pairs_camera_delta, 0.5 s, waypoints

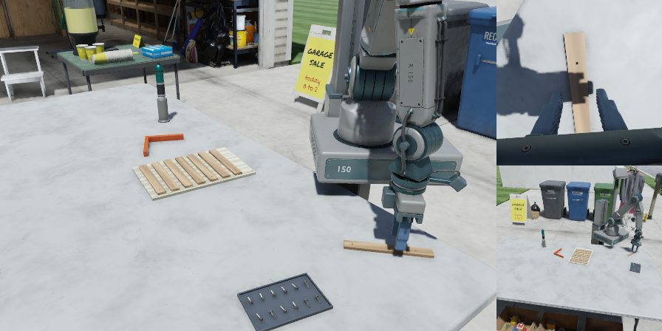R 319 152 860, 1 89 45, -17 44 -88, 41. Base. Camera 556, 0 -90 -44

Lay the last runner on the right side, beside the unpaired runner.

position x=-6 y=+0 z=+1 rotation rx=+0.0 ry=+0.0 rz=+0.2 grip=-1 | base forward=+0 left=+0 turn_left=+0.0
